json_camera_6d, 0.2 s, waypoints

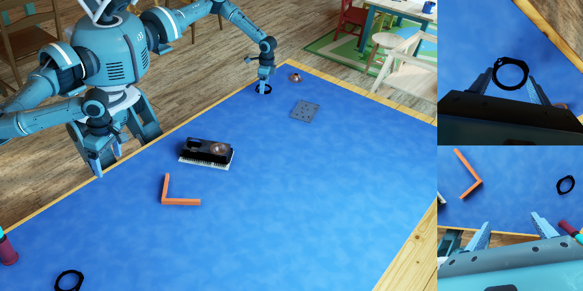R -320 49 1183, -2 76 65, -38 59 -71, 85. L 207 -271 1870, -1 76 65, 31 -61 72, 72. Base. Camera 1056, 2 -76 -65
{"right": {"position": [-0.320, 0.049, 1.183], "rotation": [0.924, 0.259, -0.281, -0.382, 0.594, -0.708], "gripper": 0.085}, "left": {"position": [0.207, -0.271, 1.870], "rotation": [-0.950, -0.213, 0.230, 0.313, -0.614, 0.725], "gripper": 0.072}, "base": [0.000, 0.000, 0.000]}

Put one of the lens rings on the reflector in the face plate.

{"right": {"position": [-0.320, 0.049, 1.182], "rotation": [0.924, 0.259, -0.281, -0.382, 0.594, -0.708], "gripper": 0.085}, "left": {"position": [0.194, -0.273, 1.827], "rotation": [-0.952, -0.207, 0.224, 0.305, -0.616, 0.727], "gripper": 0.062}, "base": [0.000, 0.000, 0.000]}
